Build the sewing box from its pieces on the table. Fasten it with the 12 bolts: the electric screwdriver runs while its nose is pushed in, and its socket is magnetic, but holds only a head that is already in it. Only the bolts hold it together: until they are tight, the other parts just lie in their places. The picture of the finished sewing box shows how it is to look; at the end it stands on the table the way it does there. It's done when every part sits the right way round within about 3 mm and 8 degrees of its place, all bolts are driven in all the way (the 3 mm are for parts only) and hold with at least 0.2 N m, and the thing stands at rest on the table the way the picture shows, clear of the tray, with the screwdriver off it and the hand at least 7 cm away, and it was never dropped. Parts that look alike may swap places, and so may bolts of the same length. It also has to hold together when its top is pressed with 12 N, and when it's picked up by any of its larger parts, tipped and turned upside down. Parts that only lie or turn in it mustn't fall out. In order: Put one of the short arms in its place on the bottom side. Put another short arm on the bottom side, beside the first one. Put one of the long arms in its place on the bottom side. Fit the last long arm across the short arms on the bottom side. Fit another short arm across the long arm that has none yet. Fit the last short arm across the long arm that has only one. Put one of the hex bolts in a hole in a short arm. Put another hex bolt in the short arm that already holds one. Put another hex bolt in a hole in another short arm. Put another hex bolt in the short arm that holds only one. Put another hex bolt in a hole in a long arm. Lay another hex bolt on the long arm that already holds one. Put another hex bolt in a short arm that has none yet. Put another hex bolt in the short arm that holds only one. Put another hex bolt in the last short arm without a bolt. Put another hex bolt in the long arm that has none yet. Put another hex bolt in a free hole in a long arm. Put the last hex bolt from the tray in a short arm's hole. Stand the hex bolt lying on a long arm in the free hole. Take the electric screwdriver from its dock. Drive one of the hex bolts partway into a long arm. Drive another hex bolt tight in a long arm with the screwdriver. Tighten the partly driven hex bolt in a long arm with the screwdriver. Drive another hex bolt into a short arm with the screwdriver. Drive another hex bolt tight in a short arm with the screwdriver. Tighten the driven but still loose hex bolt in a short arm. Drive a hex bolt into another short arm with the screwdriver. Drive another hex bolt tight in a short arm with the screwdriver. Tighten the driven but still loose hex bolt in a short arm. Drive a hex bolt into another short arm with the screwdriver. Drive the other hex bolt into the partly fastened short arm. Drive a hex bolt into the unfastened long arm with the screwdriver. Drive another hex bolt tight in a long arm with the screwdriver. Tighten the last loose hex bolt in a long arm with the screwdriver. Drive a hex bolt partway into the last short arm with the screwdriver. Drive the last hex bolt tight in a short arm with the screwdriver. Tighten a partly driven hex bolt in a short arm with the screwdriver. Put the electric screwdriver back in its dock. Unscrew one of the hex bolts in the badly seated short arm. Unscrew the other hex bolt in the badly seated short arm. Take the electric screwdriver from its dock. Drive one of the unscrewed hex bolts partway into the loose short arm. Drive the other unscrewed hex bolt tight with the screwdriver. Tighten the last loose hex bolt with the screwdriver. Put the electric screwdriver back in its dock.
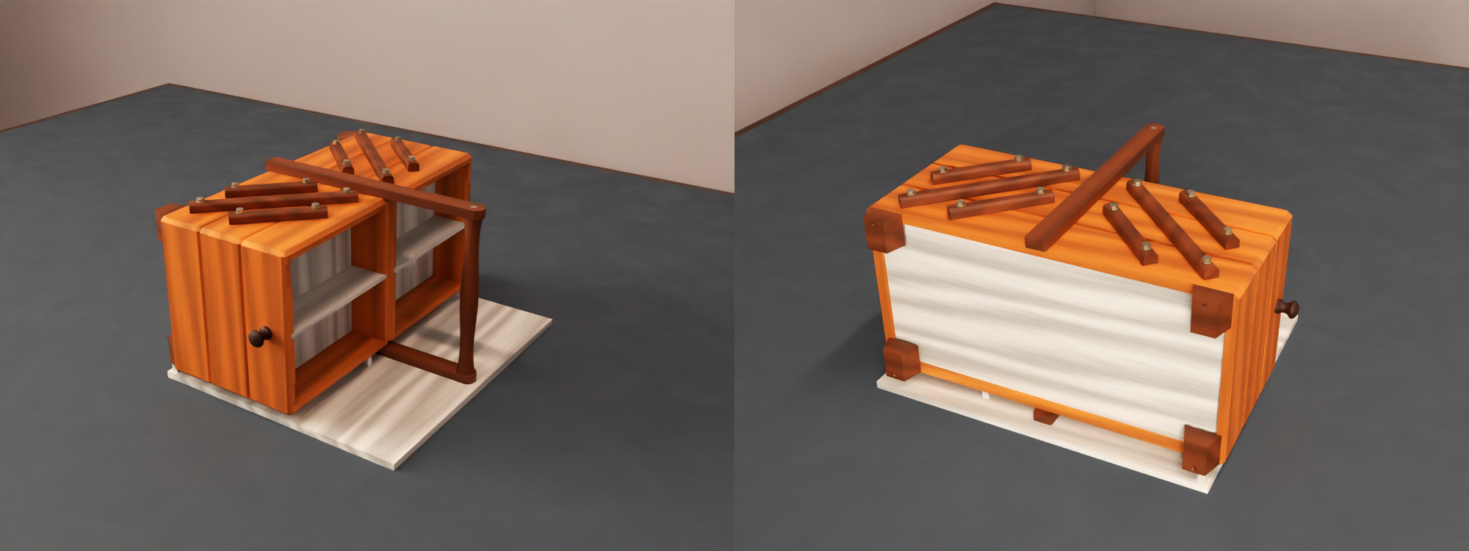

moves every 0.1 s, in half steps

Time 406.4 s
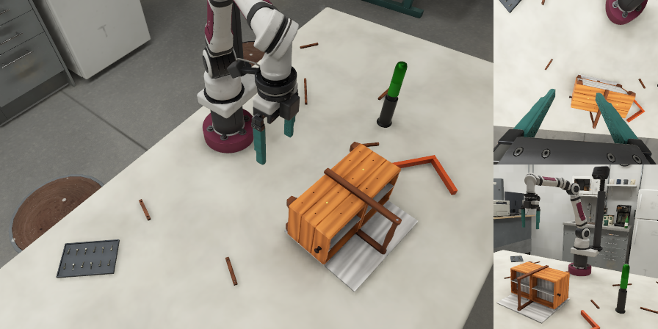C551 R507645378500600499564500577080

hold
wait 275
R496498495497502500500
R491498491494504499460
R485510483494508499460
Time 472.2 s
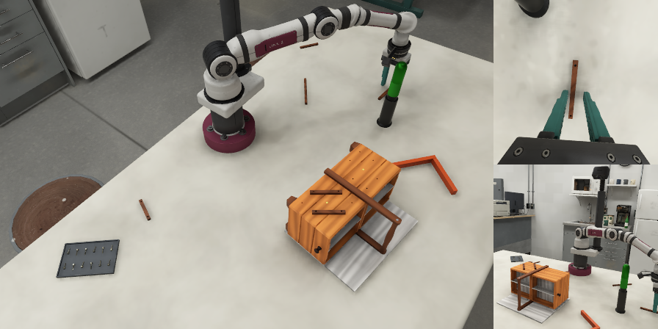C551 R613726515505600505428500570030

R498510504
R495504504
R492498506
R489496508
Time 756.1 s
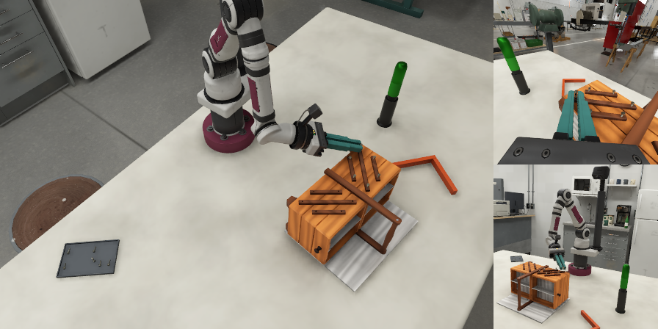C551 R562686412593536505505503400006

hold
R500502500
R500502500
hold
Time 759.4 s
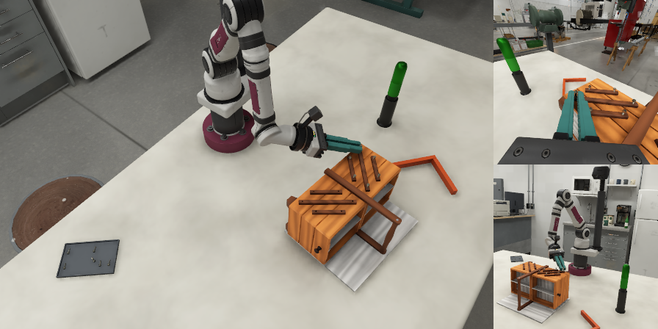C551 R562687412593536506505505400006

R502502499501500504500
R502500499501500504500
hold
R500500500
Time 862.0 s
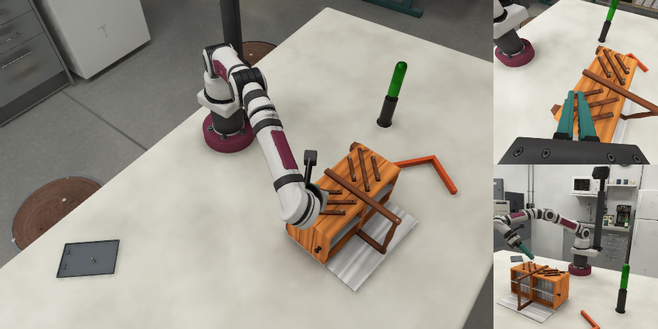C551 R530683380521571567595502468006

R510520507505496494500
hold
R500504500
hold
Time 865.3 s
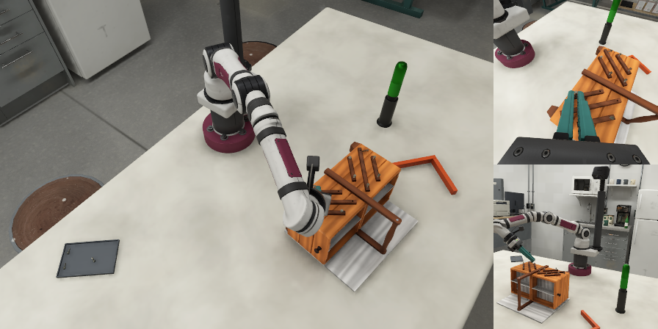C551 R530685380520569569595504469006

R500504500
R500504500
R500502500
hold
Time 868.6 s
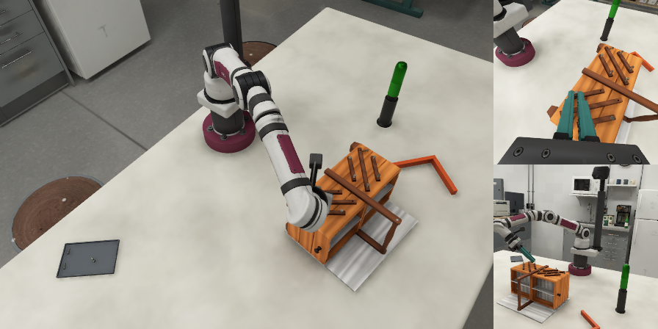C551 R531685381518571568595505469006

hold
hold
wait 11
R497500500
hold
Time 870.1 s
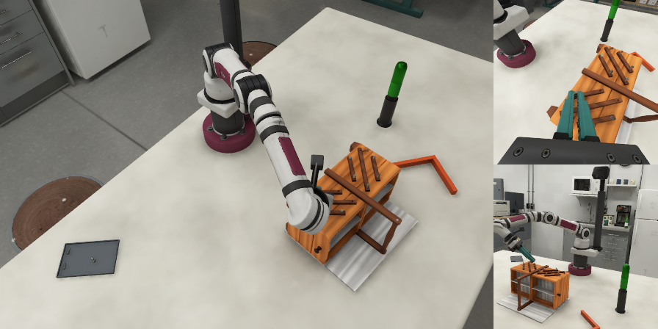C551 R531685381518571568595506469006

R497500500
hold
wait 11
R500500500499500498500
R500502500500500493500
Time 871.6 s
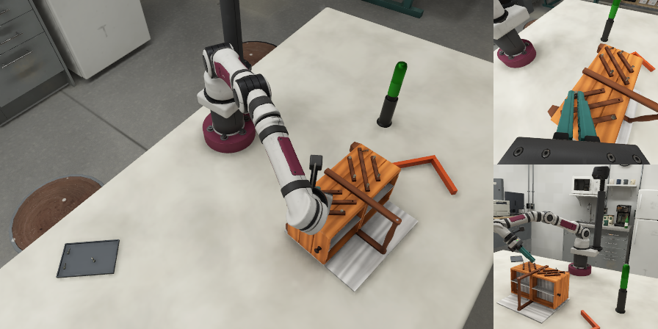C551 R530685380518571568595506469006

R498502501500500490500
R500500500500500493500
hold
hold
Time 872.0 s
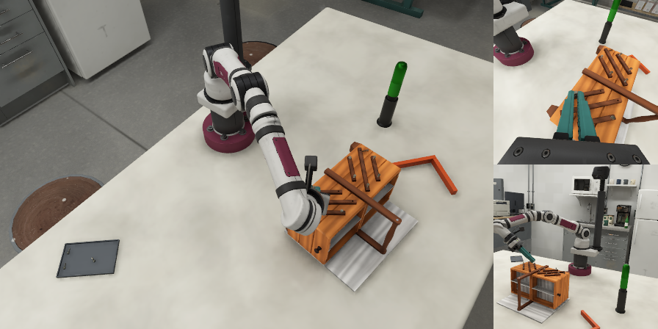C551 R530686381522570568595501469006

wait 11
R498506501
R498508501
R500508500502500503500
R503506500505500506500
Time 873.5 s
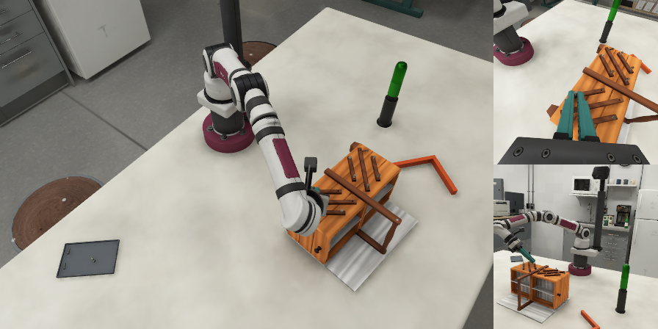C551 R530687381521570568595501469006

R503506500
R500504500
hold
hold
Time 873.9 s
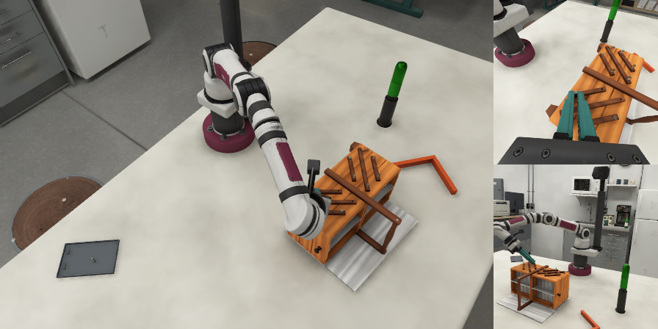C551 R530688381520569570595504469006

hold
hold
hold
hold
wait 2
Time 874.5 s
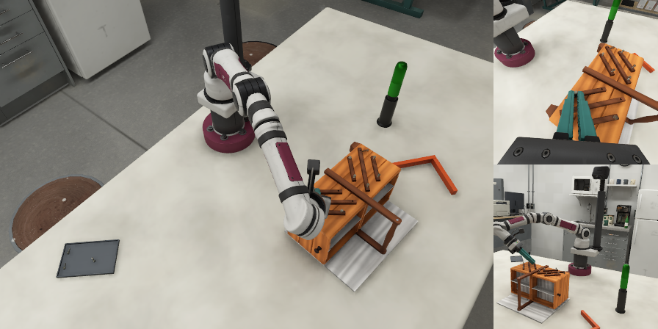C551 R530688381520569570595504469006

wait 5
R500500500500500500504
hold
hold
hold
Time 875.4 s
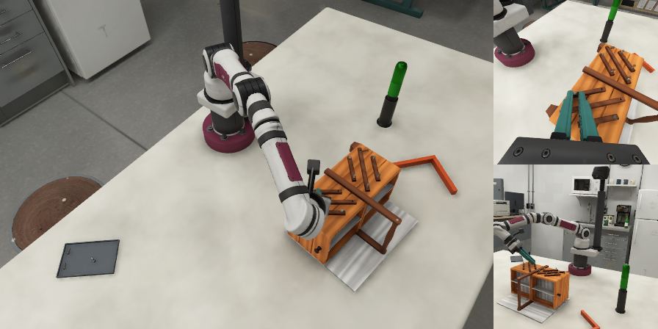C551 R530688381520569570595504469010

hold
hold
hold
hold
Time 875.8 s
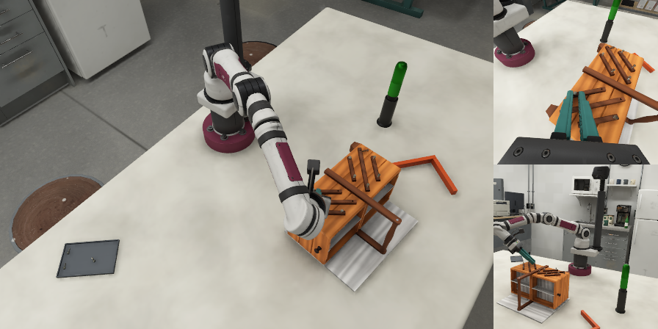C551 R530688381520569570595504469010

hold
hold
hold
hold
hold
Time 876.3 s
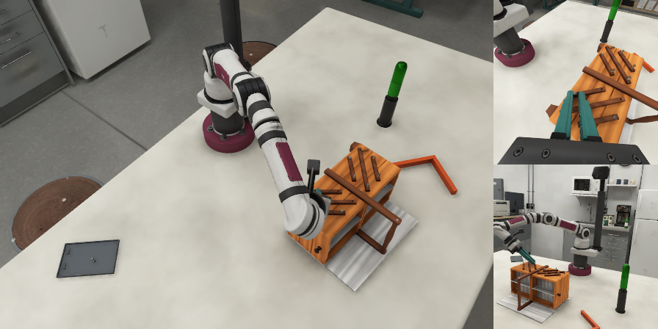C551 R530688381520569570595504469010

hold
hold
hold
hold
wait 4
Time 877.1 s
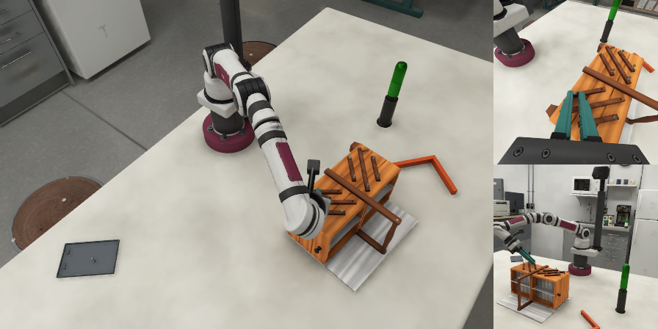C551 R530688381520569570595504469010

hold
hold
hold
hold
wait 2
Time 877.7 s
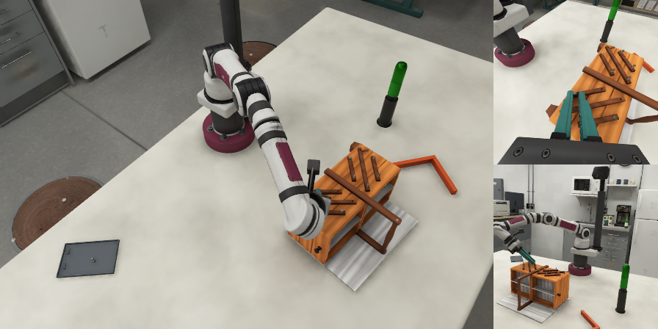C551 R530688381520569570595504469010

hold
hold
hold
hold
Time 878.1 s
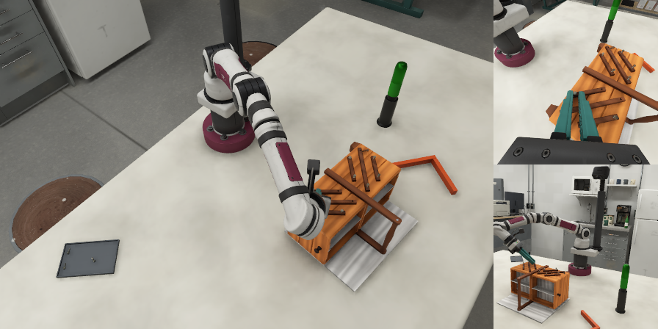C551 R530688381520569570595504469010

hold
hold
hold
hold
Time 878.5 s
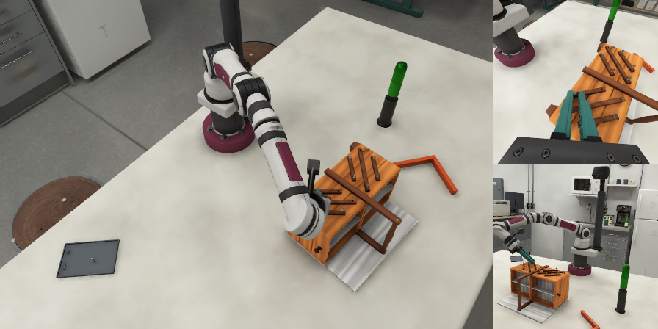C551 R530688381520569570595504469010

hold
hold
hold
hold
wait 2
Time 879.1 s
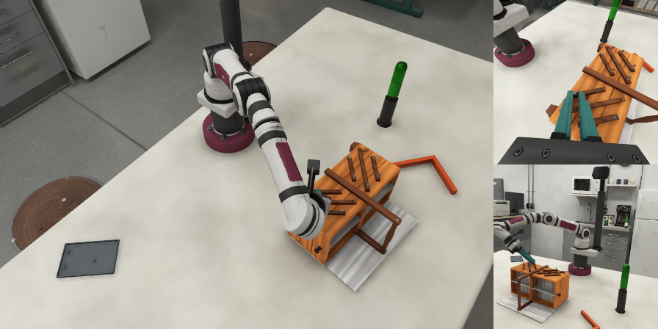C551 R530688381520569570595504469010

hold
hold
hold
hold
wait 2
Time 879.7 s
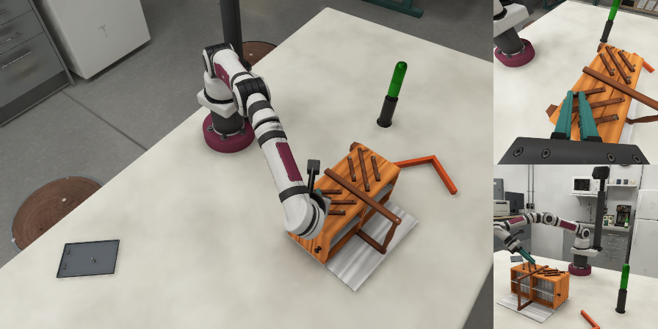C551 R530688381520569570595504469010

hold
hold
hold
hold
hold
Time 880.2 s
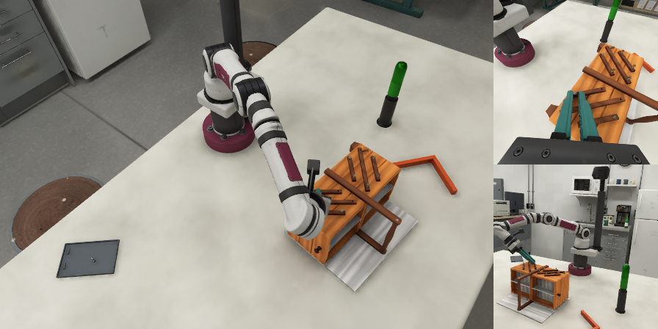C551 R530688381520569570595504469010

hold
hold
hold
hold
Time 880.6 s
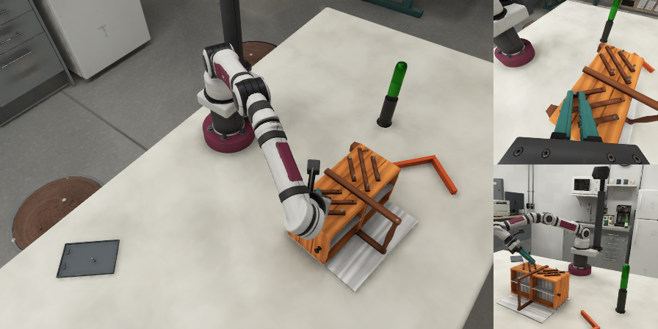C551 R530688381520569570595504469010

hold
hold
hold
hold
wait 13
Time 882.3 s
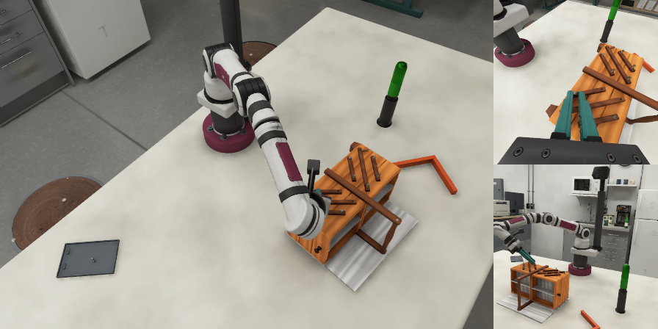C551 R530688381520569570595504469010

hold
hold
hold
hold
hold
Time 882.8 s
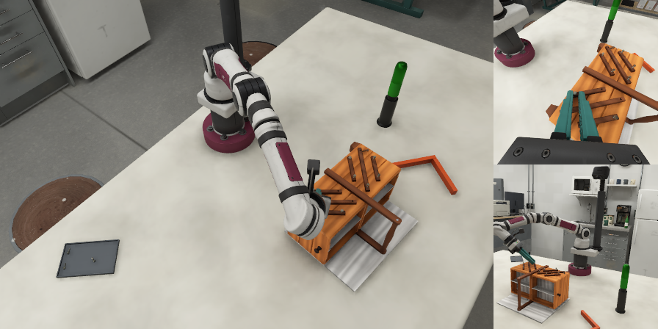C551 R530688381520569570595504469010

hold
hold
hold
hold
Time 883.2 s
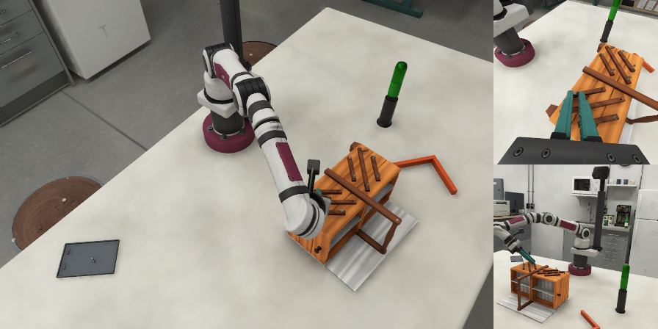C551 R530688381520569570595504469010

hold
hold
hold
hold
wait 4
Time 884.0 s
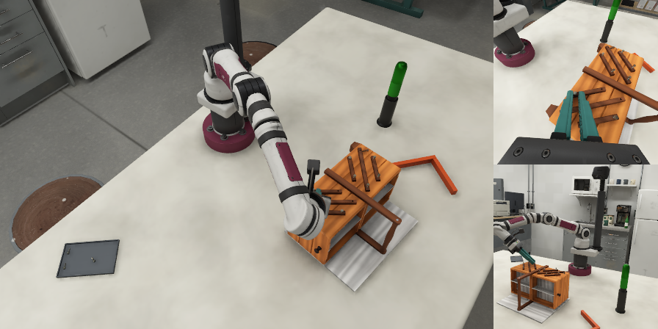C551 R530688381520569570595504469010

hold
hold
hold
hold
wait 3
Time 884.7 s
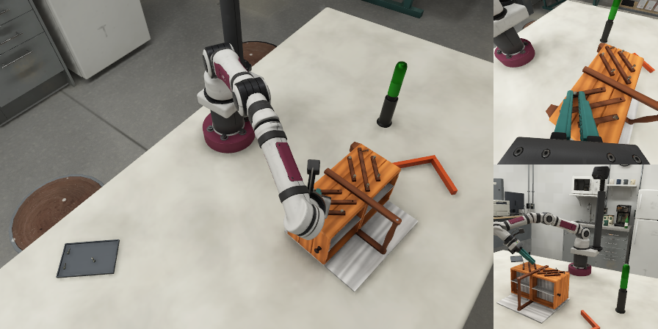C551 R530688381520569570595504469010

hold
hold
hold
hold
hold
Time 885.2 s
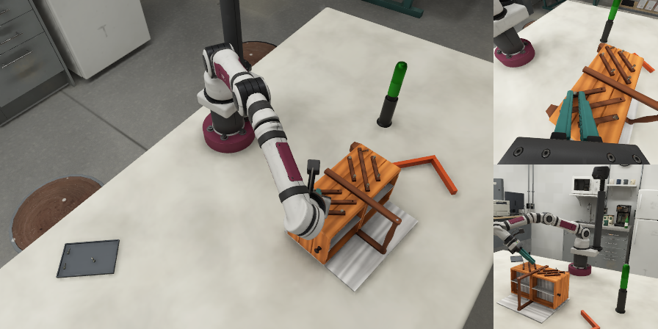C551 R530688381520569570595504469010

hold
hold
hold
hold
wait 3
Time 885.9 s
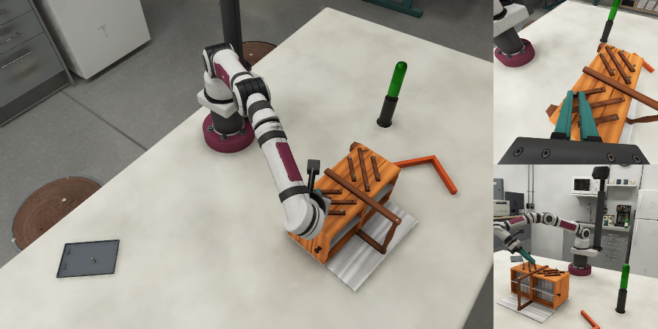C551 R530688381520569570595504469010

hold
hold
hold
hold
hold
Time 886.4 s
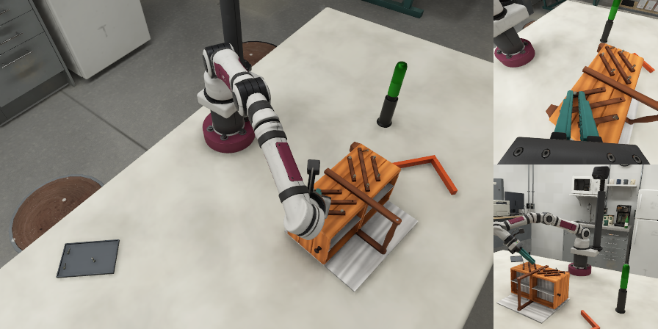C551 R530688381520569570595504469010

hold
hold
hold
hold
hold
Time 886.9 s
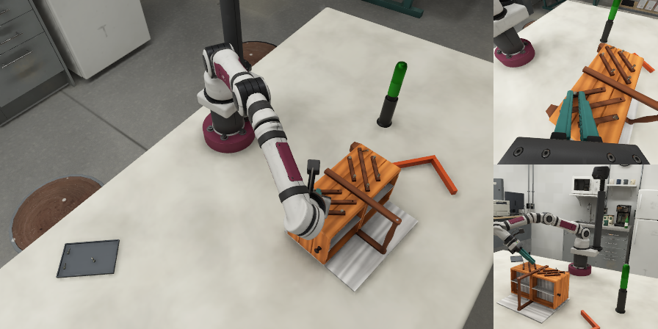C551 R530688381520569570595504469010

hold
hold
hold
hold
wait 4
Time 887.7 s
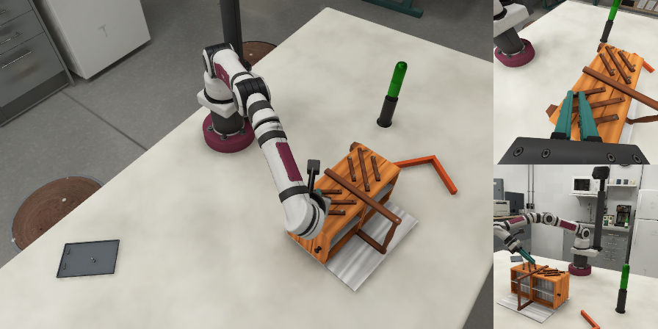C551 R530688381520569570595504469010

hold
hold
hold
hold
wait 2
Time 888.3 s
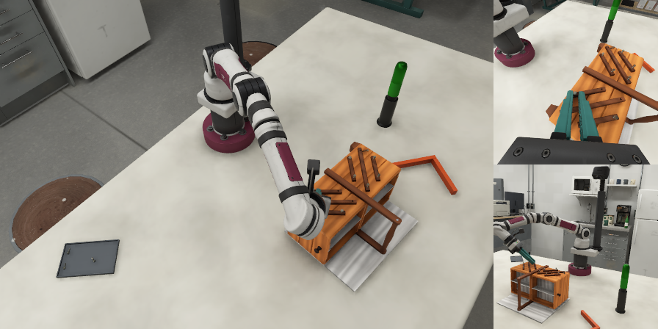C551 R530688381520569570595504469010

hold
hold
hold
hold
hold
